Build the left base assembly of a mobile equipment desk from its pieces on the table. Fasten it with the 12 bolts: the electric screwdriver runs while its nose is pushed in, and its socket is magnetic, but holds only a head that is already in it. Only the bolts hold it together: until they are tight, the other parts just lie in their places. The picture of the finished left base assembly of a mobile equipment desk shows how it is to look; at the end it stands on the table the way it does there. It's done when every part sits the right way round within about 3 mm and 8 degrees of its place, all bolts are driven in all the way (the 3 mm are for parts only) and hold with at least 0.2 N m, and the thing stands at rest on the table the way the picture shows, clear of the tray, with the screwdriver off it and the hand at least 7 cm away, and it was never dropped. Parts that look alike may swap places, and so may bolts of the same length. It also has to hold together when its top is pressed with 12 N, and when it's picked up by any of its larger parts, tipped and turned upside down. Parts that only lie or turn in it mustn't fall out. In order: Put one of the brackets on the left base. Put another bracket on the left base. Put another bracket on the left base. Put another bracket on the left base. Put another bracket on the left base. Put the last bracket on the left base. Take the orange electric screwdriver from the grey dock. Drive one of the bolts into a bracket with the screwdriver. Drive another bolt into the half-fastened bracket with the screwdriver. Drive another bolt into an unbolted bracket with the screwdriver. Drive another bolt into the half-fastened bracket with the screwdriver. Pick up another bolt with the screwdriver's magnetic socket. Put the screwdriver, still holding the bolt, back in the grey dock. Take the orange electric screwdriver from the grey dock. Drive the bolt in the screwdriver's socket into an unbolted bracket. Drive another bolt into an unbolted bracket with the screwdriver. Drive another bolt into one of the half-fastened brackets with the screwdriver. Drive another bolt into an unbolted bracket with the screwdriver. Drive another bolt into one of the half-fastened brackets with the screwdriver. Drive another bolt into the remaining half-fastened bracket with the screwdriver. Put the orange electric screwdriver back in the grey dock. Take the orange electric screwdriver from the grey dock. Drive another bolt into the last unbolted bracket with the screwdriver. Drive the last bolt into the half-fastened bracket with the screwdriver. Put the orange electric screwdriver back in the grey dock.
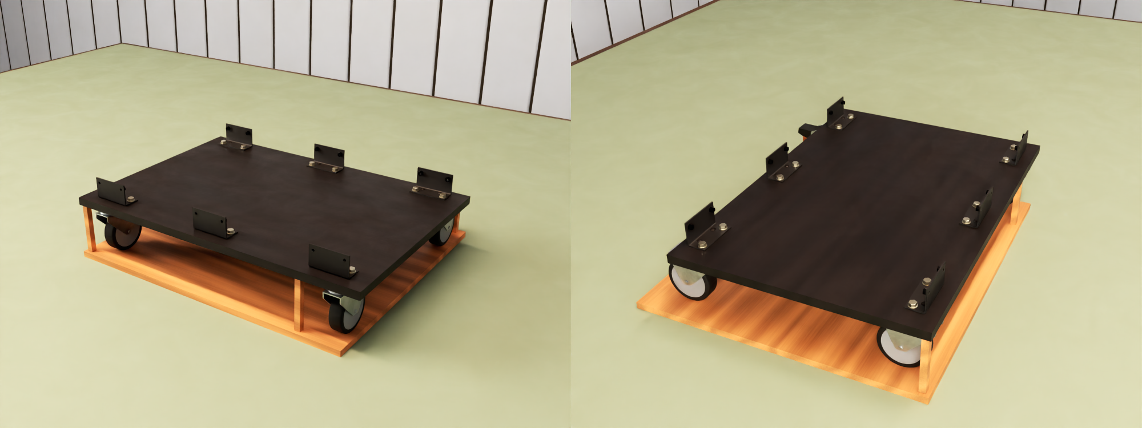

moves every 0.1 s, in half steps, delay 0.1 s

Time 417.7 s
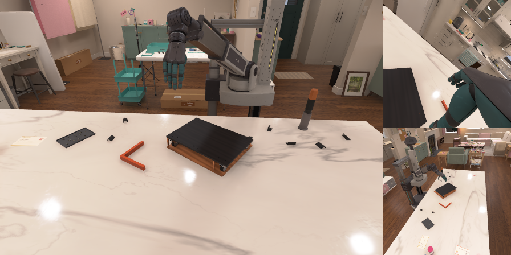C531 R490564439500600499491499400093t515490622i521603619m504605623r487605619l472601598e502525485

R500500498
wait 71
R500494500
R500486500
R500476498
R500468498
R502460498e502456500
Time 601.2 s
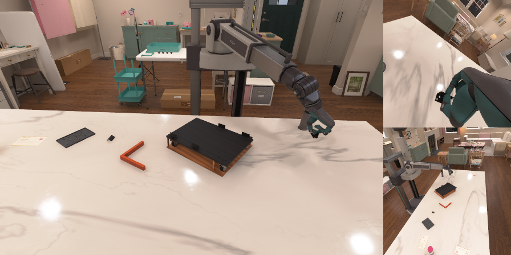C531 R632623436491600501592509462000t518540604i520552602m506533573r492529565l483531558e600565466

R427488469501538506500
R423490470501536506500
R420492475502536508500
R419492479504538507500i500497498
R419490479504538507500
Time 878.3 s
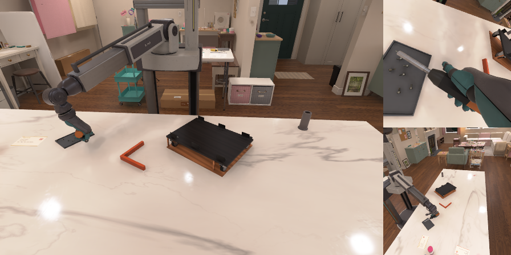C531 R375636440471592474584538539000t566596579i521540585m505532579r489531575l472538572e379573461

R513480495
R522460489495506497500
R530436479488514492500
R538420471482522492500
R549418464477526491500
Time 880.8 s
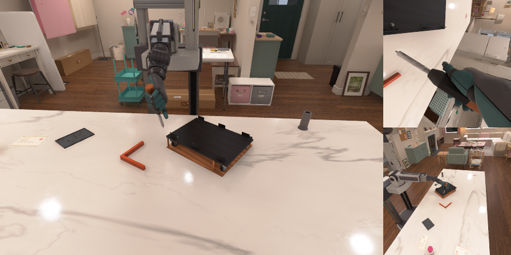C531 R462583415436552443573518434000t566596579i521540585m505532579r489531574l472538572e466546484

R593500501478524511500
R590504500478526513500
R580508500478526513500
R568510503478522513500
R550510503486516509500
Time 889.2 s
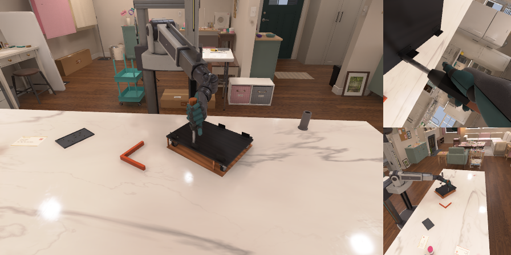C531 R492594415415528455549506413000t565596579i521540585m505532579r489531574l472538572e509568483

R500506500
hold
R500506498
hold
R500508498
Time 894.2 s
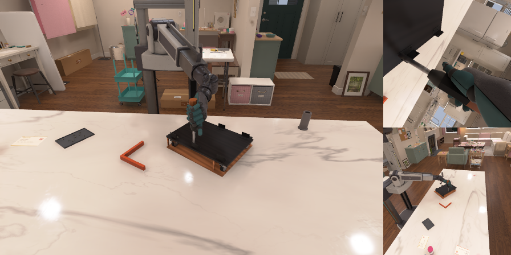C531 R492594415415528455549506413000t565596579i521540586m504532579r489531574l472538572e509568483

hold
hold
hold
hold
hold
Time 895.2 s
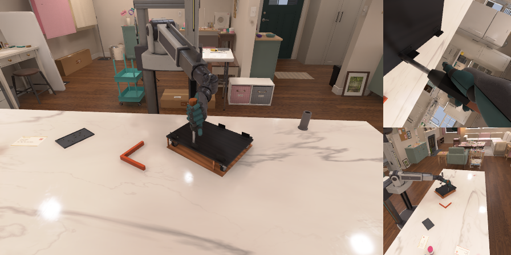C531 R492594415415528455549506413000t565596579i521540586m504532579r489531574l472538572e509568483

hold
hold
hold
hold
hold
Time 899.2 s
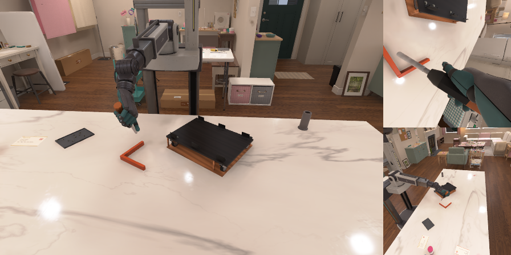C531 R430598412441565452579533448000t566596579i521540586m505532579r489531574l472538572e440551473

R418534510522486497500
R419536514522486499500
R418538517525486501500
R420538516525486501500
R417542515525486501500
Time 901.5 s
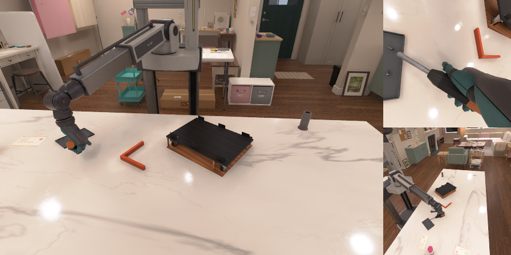C531 R375635424451585479585552512000t565596579i521540586m505532579r489531574l472538572e387572450

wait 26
R499502506
R499510515
R498514519
R496512519
R495508515
R496504511
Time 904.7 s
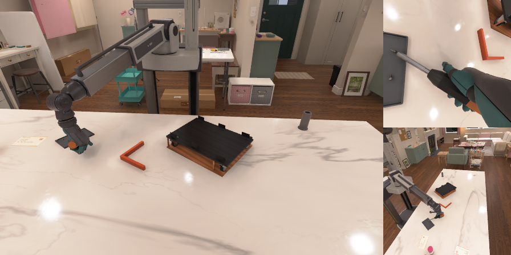C531 R374638427451585479585552511000t565596579i521540586m505532579r489531574l472538572e386575453

R496500511
R495500515
R493500524
R489498531
R484498538
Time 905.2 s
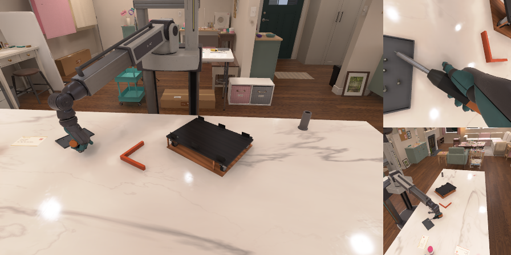C531 R373639432451585479585552512000t565596579i521540586m505532579r489531574l472538572e385575457

R483498543
R488498536
R492500527
R494500520
R497500515
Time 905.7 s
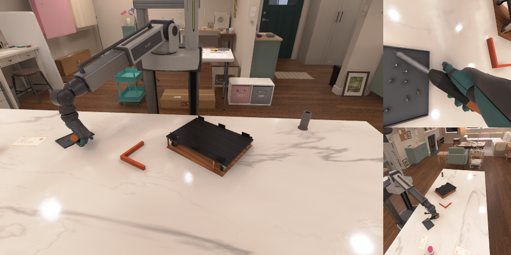C531 R369639442451585479585552512000t565596579i521540586m505532579r489531574l472538572e382575466

R498498509
R499498504
R510500506502488500500
R523502511502474500500
R528500514502472500500
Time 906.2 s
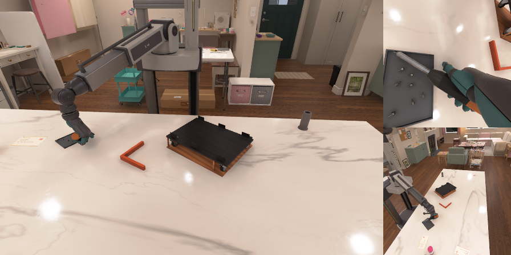C531 R369640444452585478584552515000t565596579i521540586m505532579r489531574l472538572e383575469

R524500513502476500500
R512498509502484500500
R501498506
hold
R498500502
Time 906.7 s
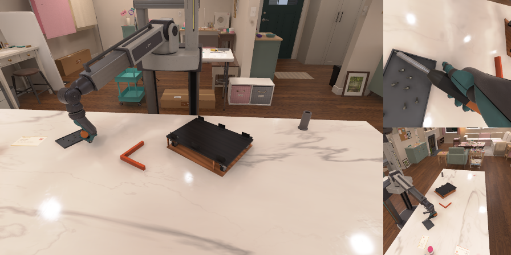C531 R374640447457585471580551531000t565596579i521540586m505532579r489531574l472538572e387575471

R498502502
R498504502
R501506504
R501506504
R499506504
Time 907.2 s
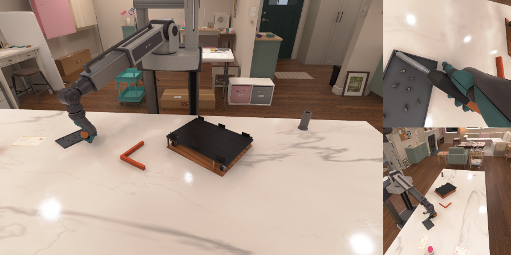C531 R374641448456585471580551531000t566595579i521540585m505532579r489531574l472538572e387576471

R497506505
R497504507
R497504507
hold
R497502505
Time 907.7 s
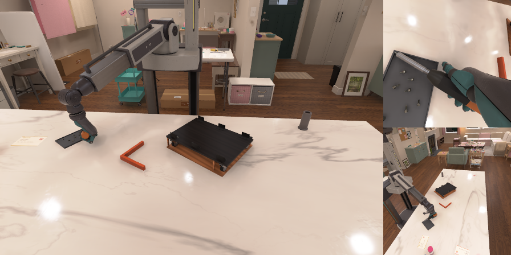C531 R374641448456585472580551532000t566595579i521540585m505532579r489531574l472538572e387577471

hold
R497502503
R498500500r500500494
R500498498
R502496498
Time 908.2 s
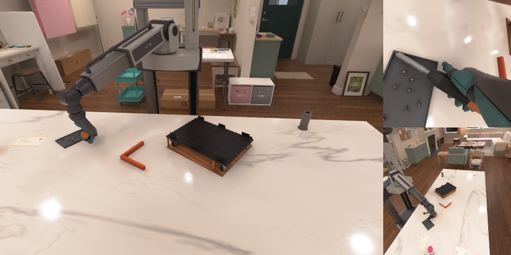C531 R374641448456585473580551531000t566595579i521540585m505532579r489531574l472538572e387577471

R502494498
R503492493
R504488489
R507482484
R512480481
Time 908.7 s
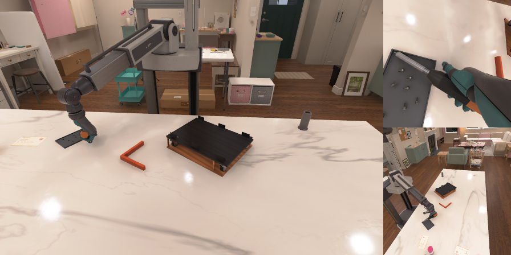C531 R374640447456585471580551530000t566596579i521540586m505532579r489531574l472538572e387575470

R513480476
R515480474
R512482479
R507488486
R503494493
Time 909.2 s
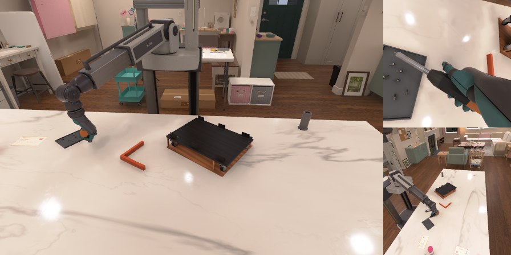C531 R378635441457585471580551530000t566596579i521540586m505532579r489531574l472538572e389571465

R502496498
hold
hold
hold
hold
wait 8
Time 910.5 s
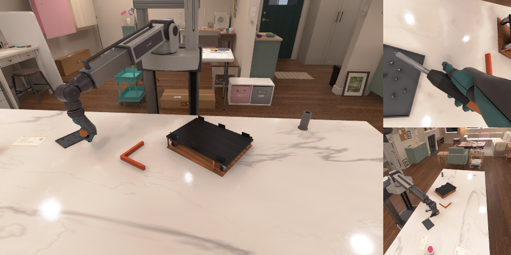C531 R378634440457585471580551530000t566596579i521540586m505532579r489531574l472538572e390571465

hold
hold
hold
hold
hold
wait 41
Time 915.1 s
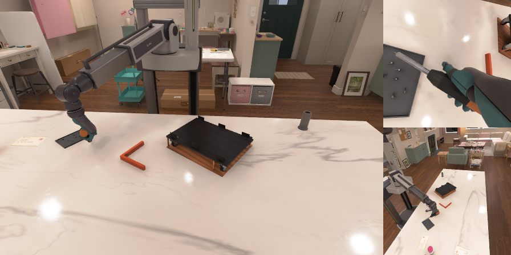C531 R378634440457585471580551530000t566596579i521540586m505532579r489531574l472538572e390571465

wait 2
R504494499
R513484495500500500500
R522466489496504499500
R530444481488512494500
R539426473481518490500
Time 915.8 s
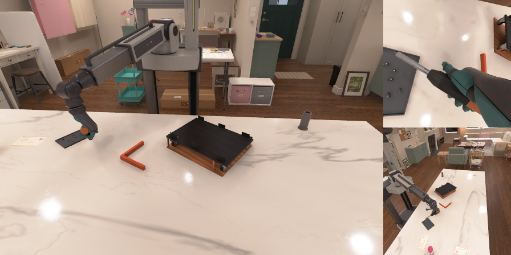C531 R381629439456585470581552527000t566596579i521540586m505532579r489531574l472538572e392567465

R550420468477522489500
R558426468477522489500
R563432469477520491500
R567436470475520491500
R573444471476518493500
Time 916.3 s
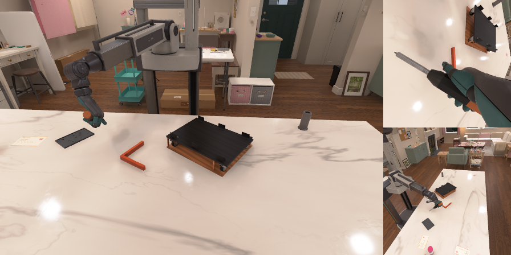C531 R396609430457581461589546500000t566596579i521540586m505532579r489531574l472538572e402552469

R578450472478518495500
R578456472480518494500
R578462472481516496500
R576466472479516499500
R576468474479516499500
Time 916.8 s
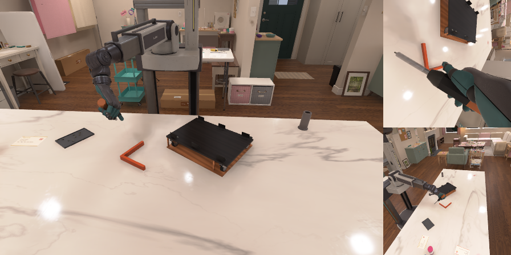C531 R417596422453574453588540476000t566596579i521540586m505532579r489531574l472538572e421545473

R577470476481516496500
R577472478481516498500
R580474482480516501500
R582478483480516501500
R583482485480516501500
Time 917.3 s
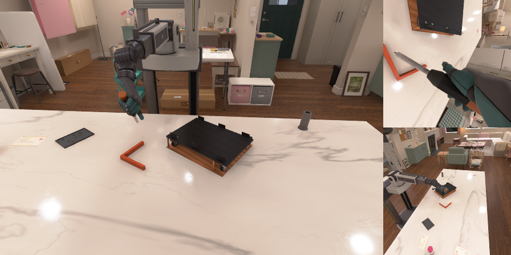C531 R439588416446565447583533455000t566596579i521540586m505532579r489531574l472538572e442543477

R585484487480516501500
R586484489480516502500
R586484489480516502500
R588486490478518503500
R590490492479520505500
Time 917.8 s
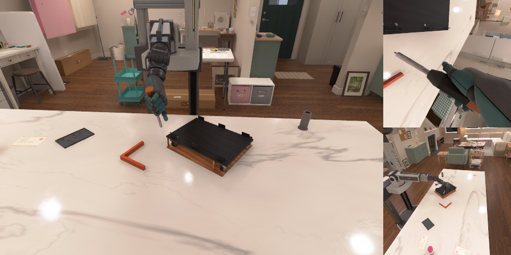C531 R462584412436554445574524437000t566596579i521540586m505532579r489531574l472538572e467545480

R589492494477520507500
R587494496475520508500
R584500499475522508500
R578504501476522510500
R570508502477520509500
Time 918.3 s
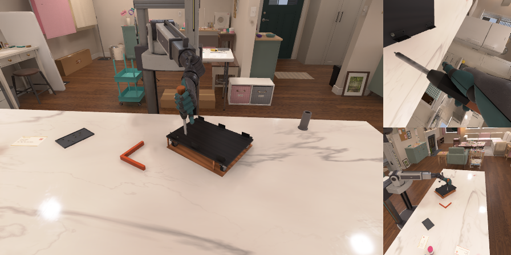C531 R486582412422537449558512420000t566595579i521540586m505532579r489531574l472538572e495552482

R554510502483516508500
R536514498491510504500
R521514493496504501500
R511508493
R503502497
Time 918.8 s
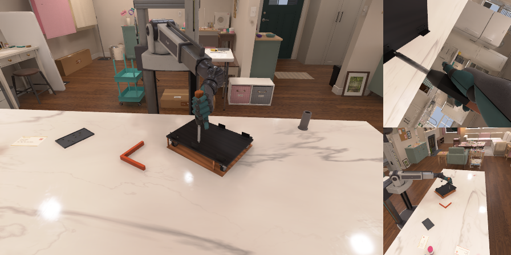C531 R498585411416527454549505413000t566595579i521540586m505532579r489531574l472538572e513562480

hold
hold
hold
hold
hold
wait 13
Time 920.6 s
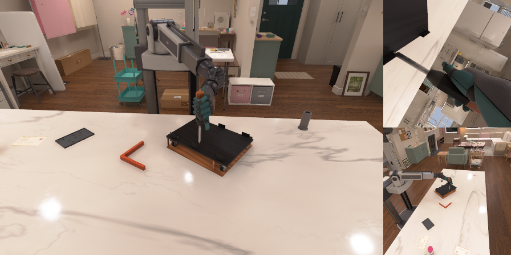C531 R498586411416527453550505413000t566595579i521540586m505532579r489531574l472538572e514562480

hold
R498500498
R497504497
R495506497
R497508497
R499510496
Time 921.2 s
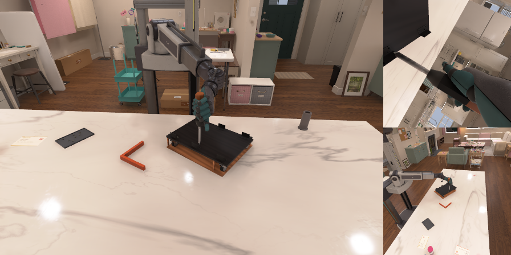C531 R498587411416527453550505413000t566595579i521540586m505532579r489531574l472538572e514563480

R499510496
R498510498
R498510498
R498510498
R496510501
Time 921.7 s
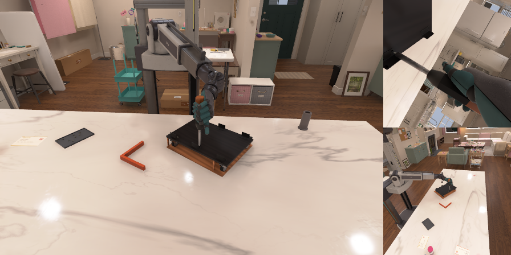C531 R498590410416527453550505413000t566595579i521540586m505532579r489531574l472538572e514565479

R496508501
R498504502
R502504502
R500504498
R494500493
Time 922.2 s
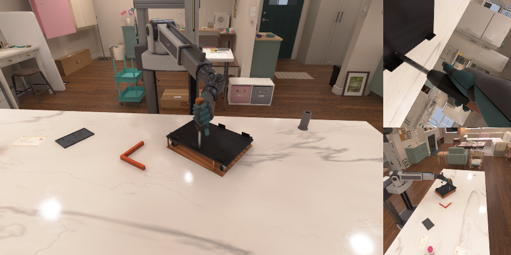C531 R498592411416527454549505413000t566596579i521540586m505532579r489531574l472538572e514567479

R494498491
R498498492
R502498498
R503498503
R502498508
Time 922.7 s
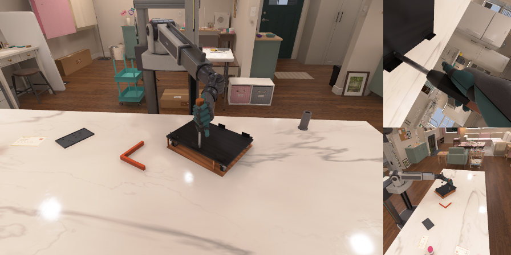C531 R498592410416528454550506413000t566595579i521540585m505532579r489531574l472538572e514567478

R498500509
R493500506
R494500499
R494500493
R496498491
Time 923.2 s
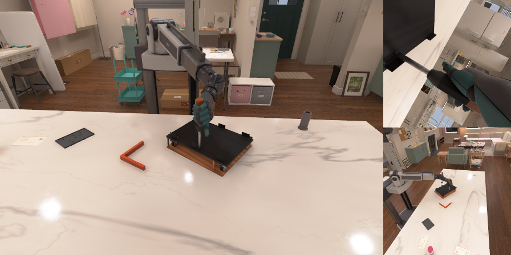C531 R498592411416527453549505413000t566596579i521540586m505532579r489531574l472538572e514567480

R500498492
R503500495
R502498502
R499498506
R498498509
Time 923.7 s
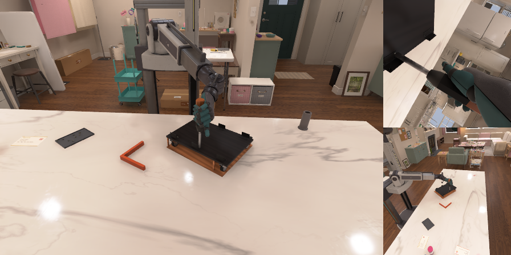C531 R498592410416527454550506413000t566595579i521540586m505532579r489531574l472538572e514567479

R497498503
R495498497
R495502495
R497504497
R497506497
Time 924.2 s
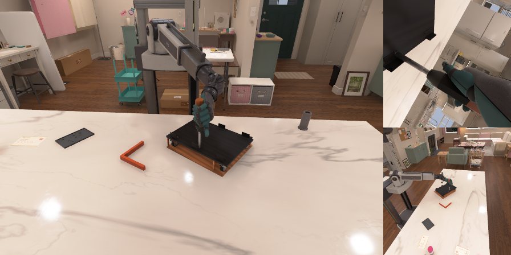C531 R498592410416527453550505413000t566596579i521540586m505532579r489531574l472538572e514567479

R496508499
R498508498
R498508500
R498508500m501500493
R498508498
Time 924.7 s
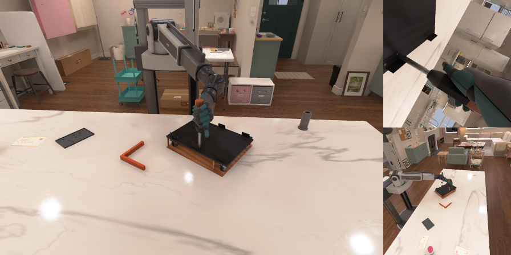C531 R498593411416528454550505413000t565596579i521540586m505532579r489531574l472538572e514568479

hold
R498508498
hold
hold
hold
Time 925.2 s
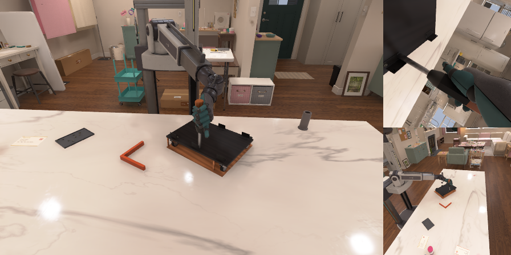C531 R498593411416529454550505413000t565596579i521540586m505532579r489531574l472538572e513568479

hold
R498508498
hold
hold
hold
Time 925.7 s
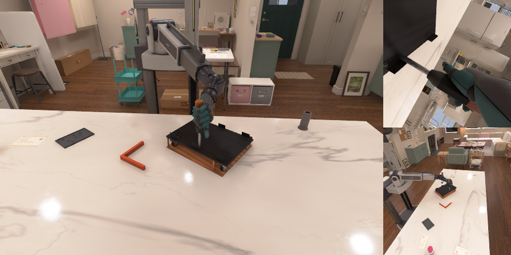C531 R498594411416529454550505413000t565596579i521540586m505532579r489531574l472538572e513568479

R498508498
hold
hold
hold
R500506498
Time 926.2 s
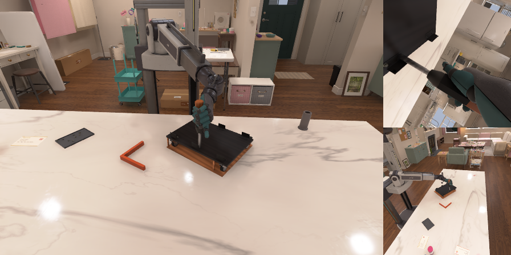C531 R498594411416529454550505413000t565596579i521540586m505532579r489531574l472538572e513569479

hold
hold
hold
R498508500
hold
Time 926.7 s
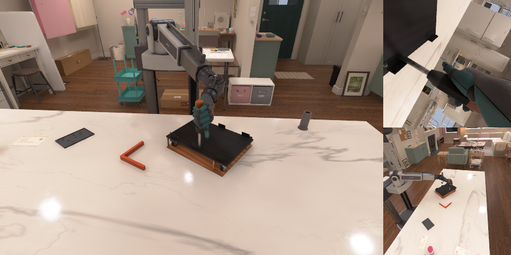C531 R498594411416528454550505413000t565596579i521540586m505532579r489531574l472538572e514569479

R500502498
R500498498
R498498498m500499492
hold
R498504498
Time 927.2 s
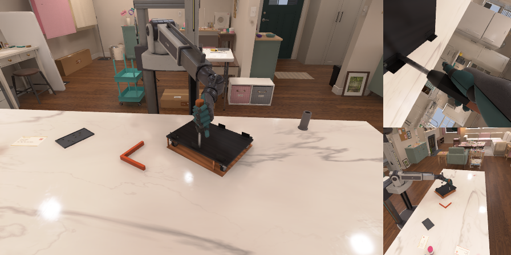C531 R498593411416528453550505413000t566595579i521540586m505532579r489531574l472538572e514568479

R498508498
R498510498
R498510498
hold
hold
